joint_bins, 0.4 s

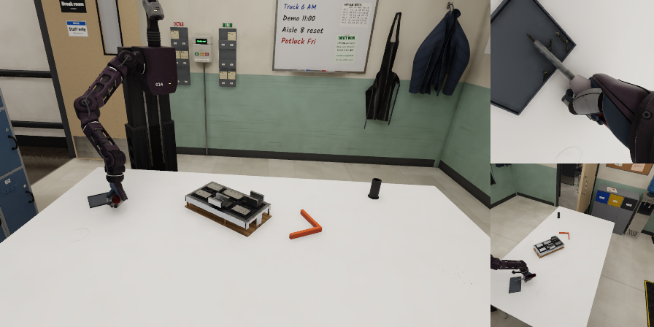R joints 38 53 -73 64 55 -49 -55, 429 -445 16, -1 -73 -68, 29 65 -70, 0, tips 30 53 86, 16 29 60, 5 28 60, -7 24 57, -18 24 55. Torso joints 773. Base. Camera 1539 -703 671, -68 61 -41, 66 75 2

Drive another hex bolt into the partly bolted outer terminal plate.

128 128 128 129 127 128 129 0 128 128 128 128 129 129 128 128 128 128 128 128 128 128 128 128 128 128 128
